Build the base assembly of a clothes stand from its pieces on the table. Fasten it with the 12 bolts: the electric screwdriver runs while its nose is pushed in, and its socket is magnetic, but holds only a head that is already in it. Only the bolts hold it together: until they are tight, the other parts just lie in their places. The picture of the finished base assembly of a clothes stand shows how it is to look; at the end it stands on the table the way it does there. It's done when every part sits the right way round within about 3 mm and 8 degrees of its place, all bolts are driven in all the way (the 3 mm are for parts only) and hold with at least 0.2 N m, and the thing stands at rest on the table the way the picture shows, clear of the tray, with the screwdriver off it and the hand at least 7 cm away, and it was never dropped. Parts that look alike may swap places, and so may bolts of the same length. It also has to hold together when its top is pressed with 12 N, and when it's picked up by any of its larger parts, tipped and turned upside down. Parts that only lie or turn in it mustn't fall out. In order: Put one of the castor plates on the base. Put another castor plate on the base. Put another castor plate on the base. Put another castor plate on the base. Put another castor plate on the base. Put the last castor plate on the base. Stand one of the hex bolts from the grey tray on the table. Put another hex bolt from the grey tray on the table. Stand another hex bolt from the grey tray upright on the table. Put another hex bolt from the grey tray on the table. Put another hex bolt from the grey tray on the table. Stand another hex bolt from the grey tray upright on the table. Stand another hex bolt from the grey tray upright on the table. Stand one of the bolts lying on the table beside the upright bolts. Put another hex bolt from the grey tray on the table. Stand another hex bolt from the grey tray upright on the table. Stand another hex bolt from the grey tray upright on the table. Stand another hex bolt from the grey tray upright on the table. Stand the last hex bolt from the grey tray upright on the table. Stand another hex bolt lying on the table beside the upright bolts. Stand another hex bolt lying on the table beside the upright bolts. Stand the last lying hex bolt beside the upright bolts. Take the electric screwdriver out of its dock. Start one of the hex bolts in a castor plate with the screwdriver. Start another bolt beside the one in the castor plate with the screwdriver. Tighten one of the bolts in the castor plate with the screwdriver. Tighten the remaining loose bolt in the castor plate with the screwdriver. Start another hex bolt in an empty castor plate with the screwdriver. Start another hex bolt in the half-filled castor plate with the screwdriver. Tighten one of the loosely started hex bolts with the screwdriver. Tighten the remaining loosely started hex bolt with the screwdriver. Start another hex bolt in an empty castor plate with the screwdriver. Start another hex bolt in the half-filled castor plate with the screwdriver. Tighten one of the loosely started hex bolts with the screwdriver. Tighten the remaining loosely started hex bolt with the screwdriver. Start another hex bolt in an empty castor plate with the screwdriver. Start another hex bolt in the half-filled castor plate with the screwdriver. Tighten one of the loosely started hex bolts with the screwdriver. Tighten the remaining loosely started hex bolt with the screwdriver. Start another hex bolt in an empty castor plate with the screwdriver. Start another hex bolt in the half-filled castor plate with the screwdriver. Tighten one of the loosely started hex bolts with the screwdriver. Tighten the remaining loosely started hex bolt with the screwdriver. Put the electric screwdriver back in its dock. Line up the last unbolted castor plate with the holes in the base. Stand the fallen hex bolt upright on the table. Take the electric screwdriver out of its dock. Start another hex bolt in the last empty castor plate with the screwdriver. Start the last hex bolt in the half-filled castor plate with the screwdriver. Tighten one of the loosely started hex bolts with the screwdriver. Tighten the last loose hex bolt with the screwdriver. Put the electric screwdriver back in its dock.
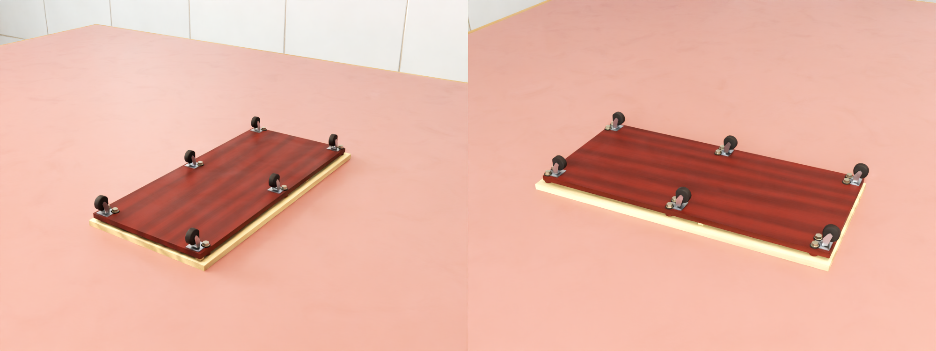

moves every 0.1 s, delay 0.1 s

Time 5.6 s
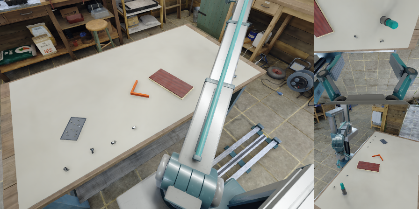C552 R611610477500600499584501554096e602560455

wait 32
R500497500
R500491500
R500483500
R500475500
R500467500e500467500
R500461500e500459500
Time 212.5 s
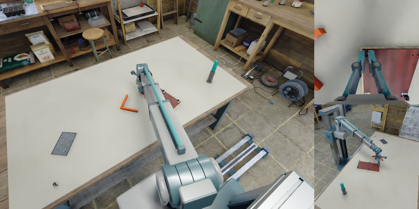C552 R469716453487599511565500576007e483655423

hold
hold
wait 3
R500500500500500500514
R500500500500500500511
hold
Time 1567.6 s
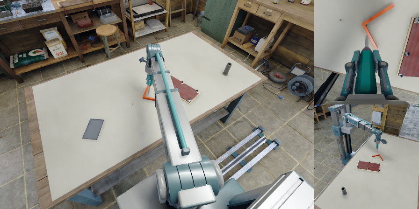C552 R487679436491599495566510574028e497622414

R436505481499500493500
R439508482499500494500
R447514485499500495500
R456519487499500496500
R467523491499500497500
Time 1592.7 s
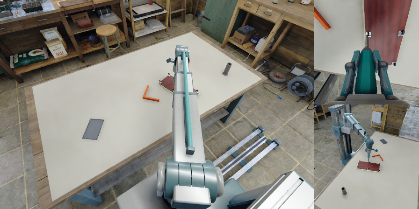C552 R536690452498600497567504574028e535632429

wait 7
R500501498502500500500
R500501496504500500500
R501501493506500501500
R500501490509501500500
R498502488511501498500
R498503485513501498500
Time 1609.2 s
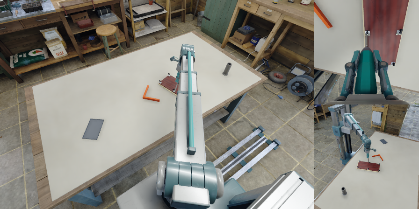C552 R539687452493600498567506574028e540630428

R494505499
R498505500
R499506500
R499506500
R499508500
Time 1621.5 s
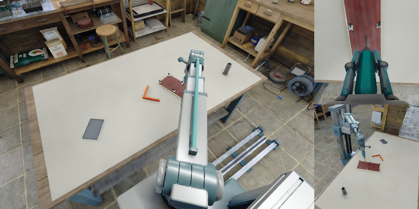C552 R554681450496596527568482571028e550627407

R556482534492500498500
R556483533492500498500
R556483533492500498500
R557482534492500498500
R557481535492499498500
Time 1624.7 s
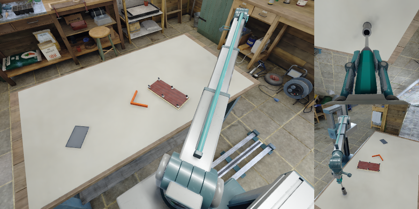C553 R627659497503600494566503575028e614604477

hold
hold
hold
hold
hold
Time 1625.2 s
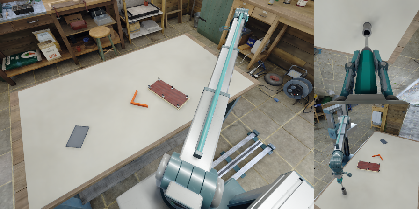C553 R627659496504600494566502575028e614604477

hold
hold
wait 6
R500502500
R500508500
R500512500
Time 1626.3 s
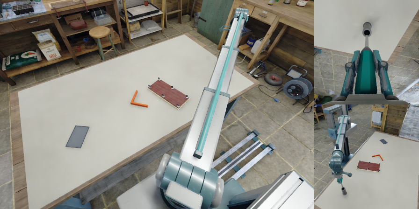C553 R627659496504600494566502575028e615604477

hold
hold
hold
hold
hold
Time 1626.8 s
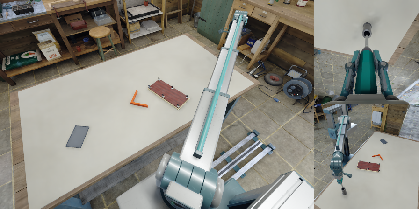C553 R627662496504600494566502575028e615607477

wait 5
R500500500
R500506500
R500514500
R500524500
R500533500
R500539499
R500543499
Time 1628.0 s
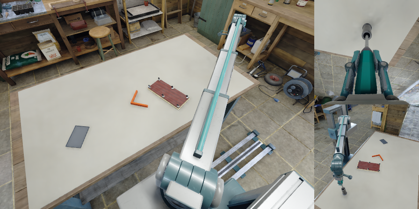C553 R627668496504600494566502575028e615612477

R500543499
R499542499
R499537499
R499531499
R500523499
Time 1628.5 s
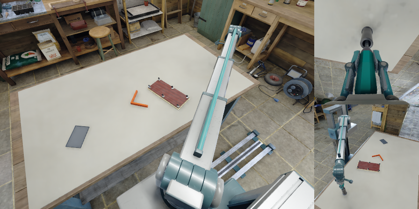C553 R627685496504600494566502575028e614628476

R500516500
R500510500
hold
hold
hold
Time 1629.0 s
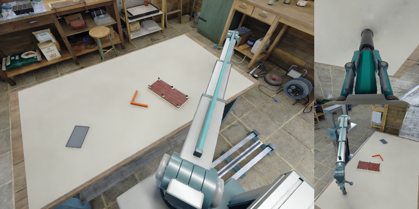C553 R627692496504600494566502575028e614634476

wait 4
R501499500
R501500500
hold
R500501500
hold
R500501500
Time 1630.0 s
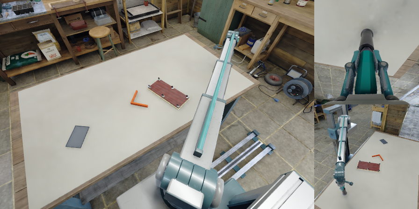C553 R627692496504600494566502575028e615634476

hold
R500501500
hold
R500501500
R500501500
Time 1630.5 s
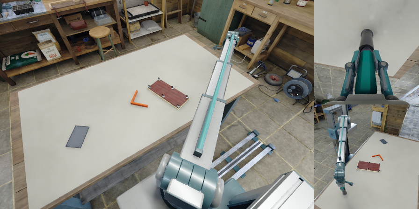C553 R627693496504600494566502575028e615635476

R500501500
R500501500
R500502500
hold
R500499500
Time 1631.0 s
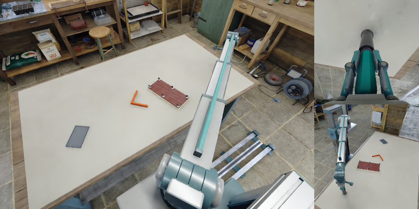C553 R627694496504600494566502575028e615635477

hold
hold
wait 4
R501499500500500500528
hold
R501500500
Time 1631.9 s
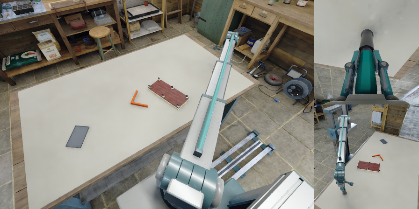C553 R627693496504600494566502575033e615635477

hold
hold
hold
R500498500
R500494500
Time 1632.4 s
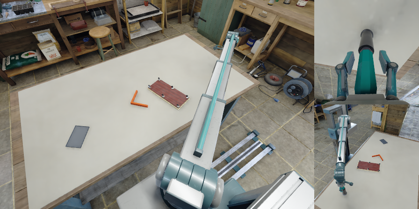C553 R627694496504600494566502575056e615635477

R500487500
R500478500
R500469500
R500460500
R500455499
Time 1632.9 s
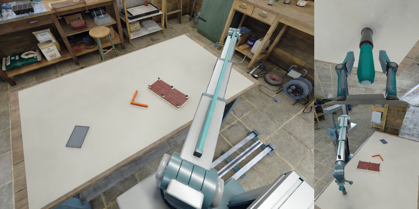C553 R627686496504600494566502575056e615630477

R500452500
R500455499
R501461500
R500471500
R500483500
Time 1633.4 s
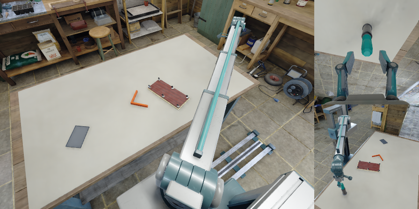C553 R627669496504600494566502575056e615615476

R500492500
hold
hold
hold
hold
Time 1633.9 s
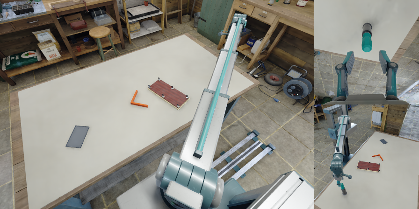C553 R627666496504600494566502575056e615611477

hold
hold
hold
hold
hold
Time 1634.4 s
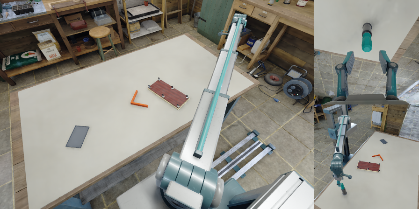C553 R628666496504600494566502575056e615611477

done
